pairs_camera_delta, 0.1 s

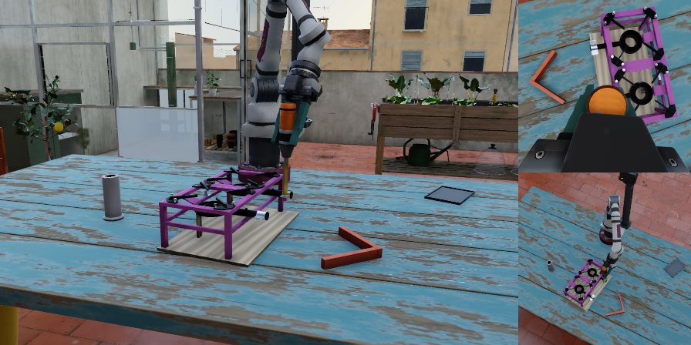R 56 -72 954, -28 95 -13, -80 -16 58, 35. Camera 364, 1 -97 -24

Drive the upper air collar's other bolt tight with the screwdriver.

position x=+0 y=+3 z=+1 rotation rx=+0.0 ry=+0.1 rz=-0.4 grip=-10
